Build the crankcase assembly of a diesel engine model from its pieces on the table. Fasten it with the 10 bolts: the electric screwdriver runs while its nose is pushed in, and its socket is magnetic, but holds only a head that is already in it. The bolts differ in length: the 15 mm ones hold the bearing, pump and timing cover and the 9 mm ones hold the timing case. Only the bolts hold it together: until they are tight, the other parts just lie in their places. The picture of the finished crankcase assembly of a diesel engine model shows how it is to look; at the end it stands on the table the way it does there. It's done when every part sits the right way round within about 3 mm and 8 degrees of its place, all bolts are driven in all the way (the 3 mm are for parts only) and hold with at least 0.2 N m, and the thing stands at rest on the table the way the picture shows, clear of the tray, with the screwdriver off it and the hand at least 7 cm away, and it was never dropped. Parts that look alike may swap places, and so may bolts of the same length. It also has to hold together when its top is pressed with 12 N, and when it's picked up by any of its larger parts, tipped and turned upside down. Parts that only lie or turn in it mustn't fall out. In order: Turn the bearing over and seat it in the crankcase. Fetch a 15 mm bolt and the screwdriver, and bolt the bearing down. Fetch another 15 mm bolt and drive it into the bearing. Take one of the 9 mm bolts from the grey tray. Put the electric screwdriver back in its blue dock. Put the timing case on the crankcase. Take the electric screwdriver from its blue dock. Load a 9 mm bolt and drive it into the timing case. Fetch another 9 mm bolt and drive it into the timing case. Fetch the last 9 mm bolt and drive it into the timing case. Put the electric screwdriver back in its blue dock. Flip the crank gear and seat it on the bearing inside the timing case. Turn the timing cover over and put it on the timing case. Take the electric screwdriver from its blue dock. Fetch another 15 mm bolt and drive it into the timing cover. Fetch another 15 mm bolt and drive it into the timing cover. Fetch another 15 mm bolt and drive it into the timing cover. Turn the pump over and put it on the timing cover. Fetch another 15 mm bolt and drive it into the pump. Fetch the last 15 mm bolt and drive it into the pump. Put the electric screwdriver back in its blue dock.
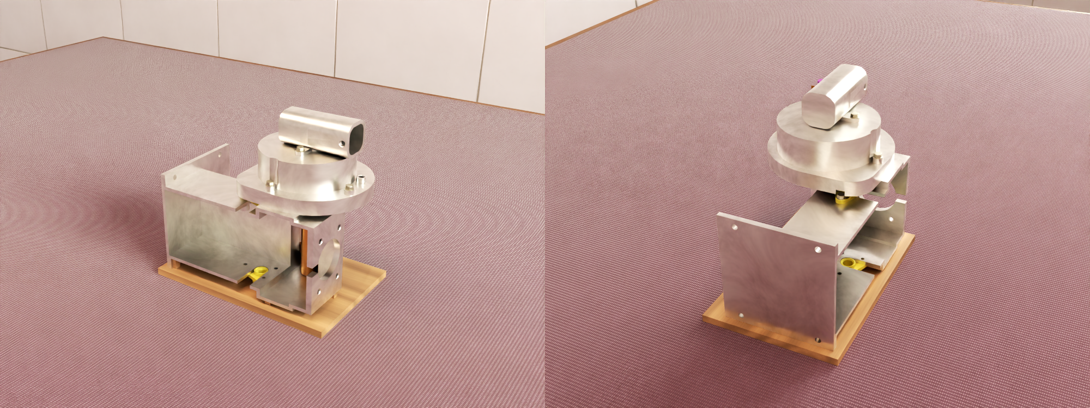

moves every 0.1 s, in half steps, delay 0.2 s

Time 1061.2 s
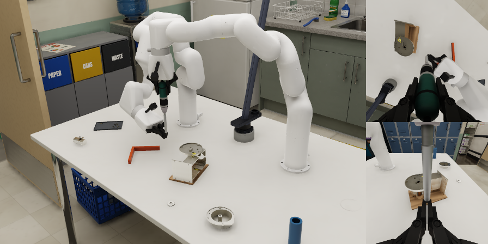C525 R469706664566530431428499431002e477602748 L472655662499600500401499515033e577606646

R504500499 L500498500500528497500
L501498502500528500500
R498500501 L500498503501520502500
L500498500501510502500
L500498500502504499500
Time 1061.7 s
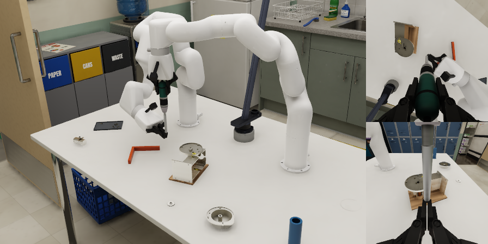C525 R470706664566530431428500431002e477602748 L472655662499600499405500532033e577606646

hold
hold
hold
hold
L500498500
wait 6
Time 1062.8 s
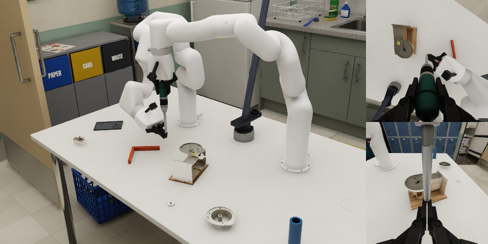C525 R469706664566530431428499431002e477602748 L472655661499600500406499534033e576606646

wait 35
R500500500500500500514
R500500500500500500503
hold
L500496500
L502494499
L509490492
L522486483
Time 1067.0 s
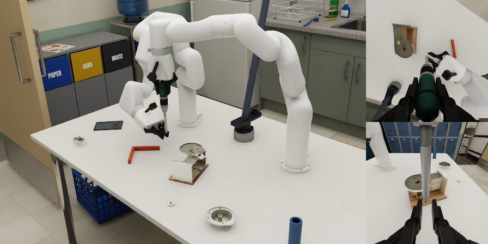C525 R469706664566530431428499431009e477602748 L472655662500600500406500534033e576606646

L545492466
L567508452
L579520442
L585526442
L570524455500500500500
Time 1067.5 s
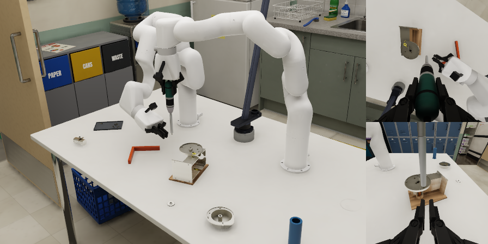C525 R469706664566530431428499431008e477602748 L485656652499600500406500534033e591600643

L551524467
L525516483
L511508491
L500502497
hold
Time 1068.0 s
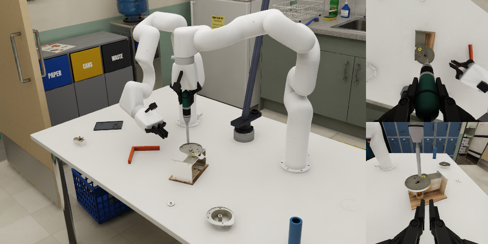C525 R469706664566530431428500431008e477602747 L496661644499600500406499534033e603598642

hold
hold
L500496500
hold
hold
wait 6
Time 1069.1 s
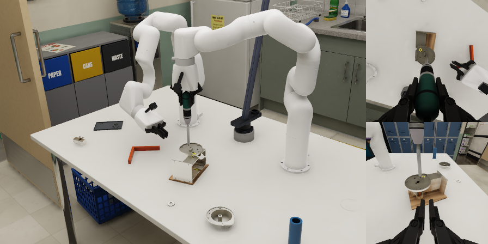C525 R469706664566530431428499431008e477602748 L496661644499600500406500534033e603598642

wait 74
L500502500
L500508500
L500514500
L500516500
L500514500
L500510500
L500504500
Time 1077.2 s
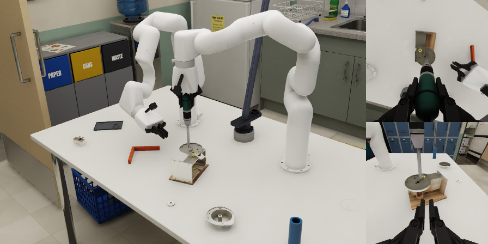C525 R469706664566530431428499431008e477602748 L496665644500600500406500534033e603598642

L500504500
L500502500
hold
L500500500
L500500500
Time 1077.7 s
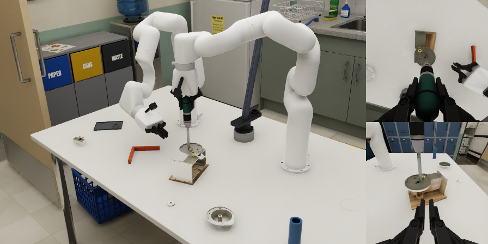C525 R469706664566530431428499431008e477602748 L496666644500600500406500534033e603598642

L500502500
L500502500
L500500500
L500500500
hold
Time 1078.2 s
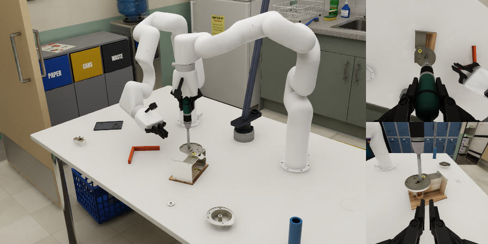C525 R469706664566530431428499431008e477602748 L496667644499600500406500534033e603598642

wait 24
L500500500
L500504500
L500506500
L500510500
L501512502
L501514502
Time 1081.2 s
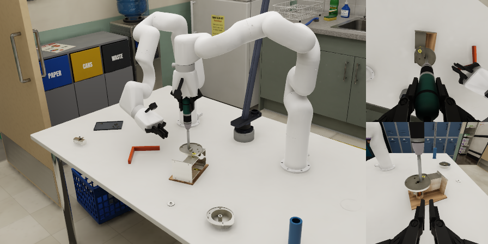C525 R469706664566530431428499431008e477602748 L496668644500600500406500534033e602599642

hold
hold
L500512500
hold
hold
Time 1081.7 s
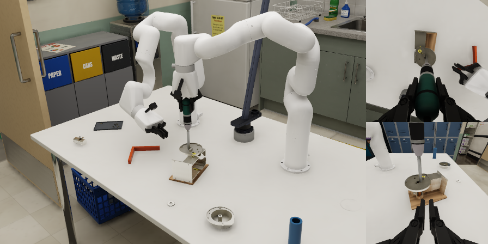C525 R469706664566530431428499431008e477602748 L496668644500600500406500534033e602599642

hold
L503512500
hold
hold
L500512500
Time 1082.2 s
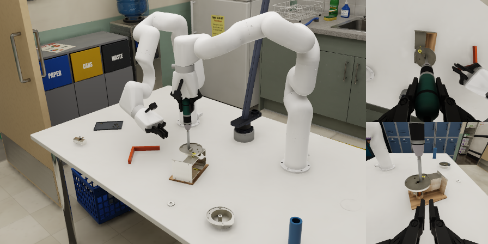C525 R469706664566530431428499431008e477602748 L496669644500600500406500534033e602599642

hold
hold
L503512500
hold
hold
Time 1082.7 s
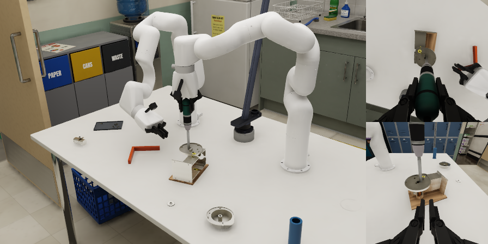C525 R469706664566530431428499431008e477602748 L496669644500600500406500534033e602599642

hold
hold
L500512500
hold
hold
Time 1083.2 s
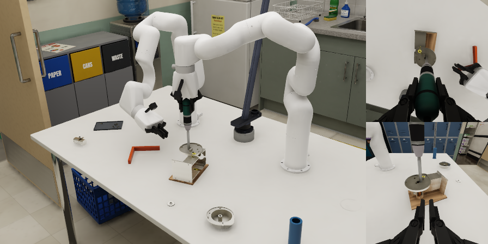C525 R469706664566530431428499431008e477602748 L496669644500600500406500534033e602599642

L503512500
hold
hold
L500512500
hold
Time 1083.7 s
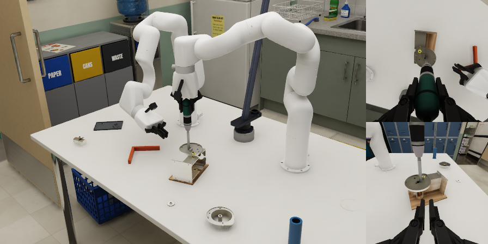C525 R469706664566530431428499431008e477602748 L496669644500600500406500534033e602599642

hold
hold
hold
hold
L501506502
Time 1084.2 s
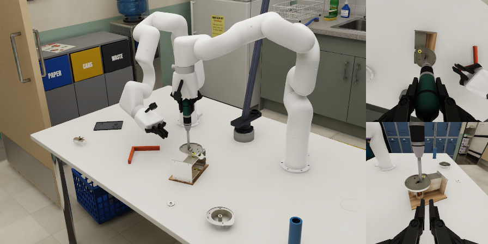C525 R469706664566530431428499431008e477602748 L496669644500600500406500534033e602599642

L501502502
L501500502500498503500
L502498499501492502500
L500498500501490502500
L500498500500492500500
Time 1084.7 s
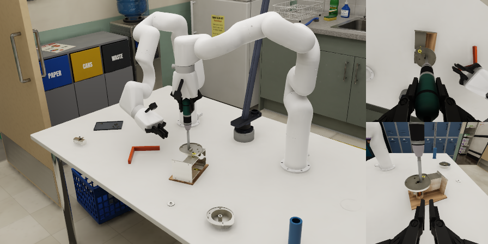C525 R469706664566530431428499431008e477602748 L496668644499600500406500533033e603598642

L500498503500494500500
hold
hold
L500498500
hold
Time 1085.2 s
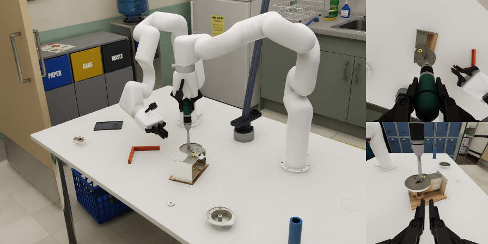C525 R469706664566530431428499431008e477602748 L496668644499600500404500528033e603598642

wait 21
L500496500
L500494500
L500492500
hold
L498490501
hold
hold
hold
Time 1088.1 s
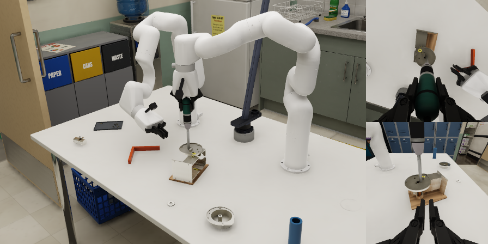C525 R469706664566530431428499431008e477602748 L496667644499600500404499528033e603598642

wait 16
L500494500
L500488500
L500476500
L500468500
L500470500
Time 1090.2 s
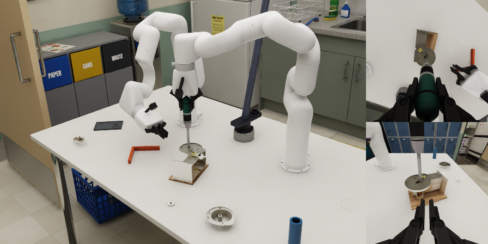C525 R469706664566530431428499431008e477602748 L496664644499600500404499528033e603598642

L499480498
L502490499
hold
L500498500
hold
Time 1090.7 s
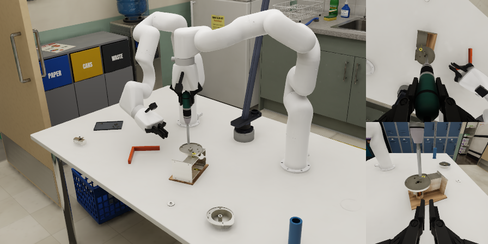C525 R469706664566530431428499431008e477602748 L496661644499600500404499528033e603598642

hold
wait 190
L503496495
L509496487500496500500
L522496465500488500500
L537496445500480500500
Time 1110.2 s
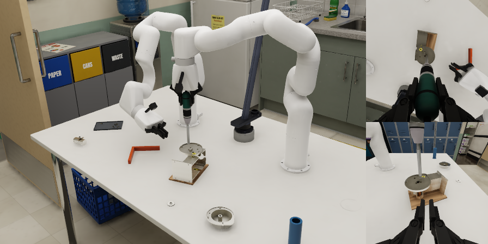C525 R469706664566530431428499431008e477602748 L496661644499600500404499528033e604598642

L548496421500472500500e546500489
L556494412500468500500
L559496407500468500500
L561494405500468500500
L561494405499466498500
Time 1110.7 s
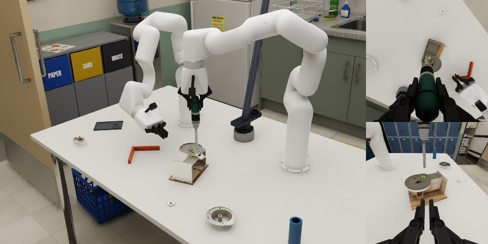C525 R469706664566530431428499431008e477602748 L509660624499600500400499503033e615598640

L561494408499466498500
L562494407500468500500
L562494407500468500500
L564494405500466500500
L561494405500466500500e511502498
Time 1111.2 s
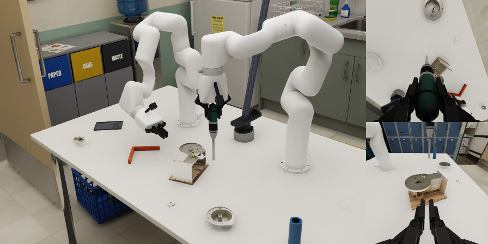C525 R469706664566530431428499431008e477602747 L525659599499600500404499473033e623600641

L561496405500466500500
L559496409499468498500
L561496408499468498500
L562494407500466500500
L561494408500466500500
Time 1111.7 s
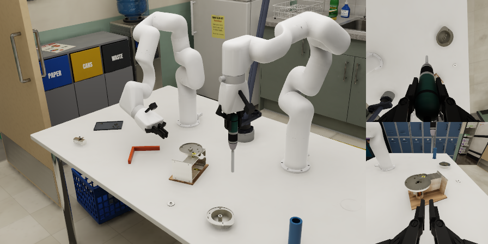C525 R469706664566530431428499431008e477602748 L541659574500600499416500446033e624600641

L561496408500468500500
L561496405499468498500
L561496405500468500500
L561496405500466500500
L562496407498466501500
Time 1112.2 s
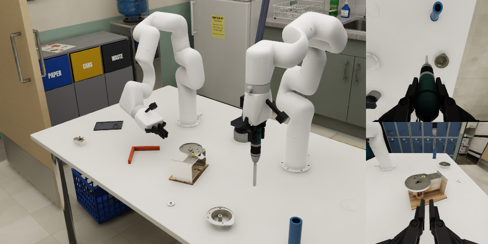C525 R469706664566530431428499431008e477602748 L555658552500600500434500425033e616599638

L558494408497468500500
L558496408499468498500
L556498412500468500500
L554500416500470500500
L541504438497478500500
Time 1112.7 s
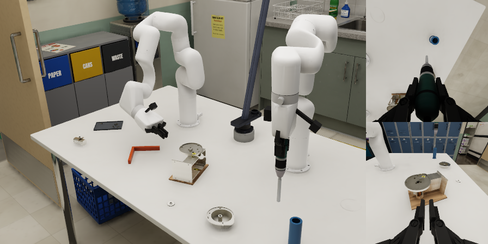C525 R469706664566530431428499431008e477602748 L572657525500600500462500408033e602600627

L521510463497488500500
L511508482
L505504496500498500500
L500498500
hold
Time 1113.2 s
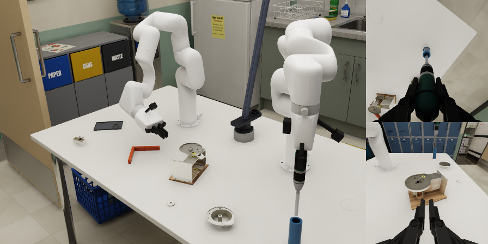C525 R469706664566530431428499431008e477602748 L578659516500600499472499404033e597602621

hold
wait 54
L500500500
L500504500
L500512500
L500518500
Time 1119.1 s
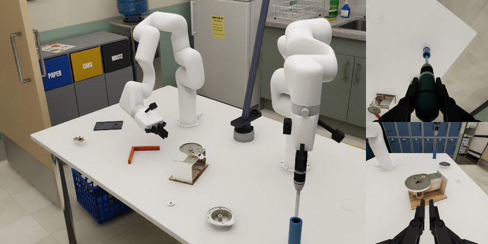C525 R469706664566530431428499431008e477602748 L578660516500600499472499404033e597602621

L501526502
L500534500
L500546500
L500556500
L501564502
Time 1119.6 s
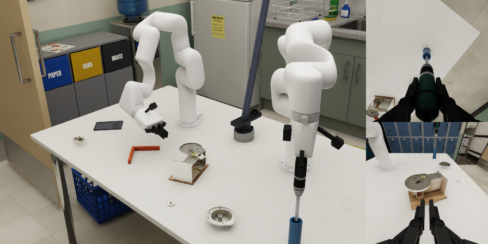C525 R469706664566530431428499431008e477602748 L578667516500600499472499404033e597602621

L500562500e487504498
L500558500
L500548500
L502532499
L500522500
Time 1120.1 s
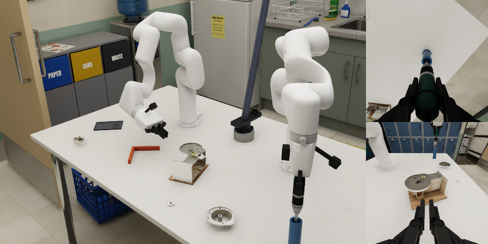C525 R469706664566530431428499431008e477602747 L578683516500600499472499404033e594603620

L500514500
L500514500
L501514502
L498510501
L500506500
